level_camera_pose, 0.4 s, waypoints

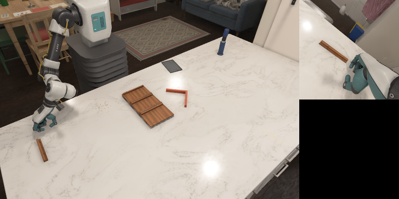R -516 795 669, 0 100 0, -81 0 -58, 13, tips 17 27 106, 17 67 108, 6 43 74, -10 40 66, -21 39 60. Base. Camera 832, -1 67 74, 100 1 0
R371699417500600500419500442013t500500500i500500500m500500500r500500500l500500500 B500500500

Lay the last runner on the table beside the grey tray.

R370704395502600501418502443013
